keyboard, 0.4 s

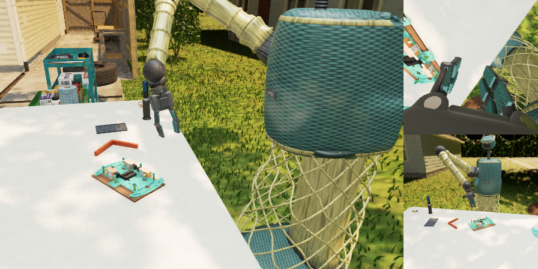R -116 463 1098, 24 95 -21, 91 -15 38, 50. Base. Camera 599, 1 40 92, 100 -3 0

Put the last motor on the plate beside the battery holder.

> d20 r12 w70 i4 e15 l2
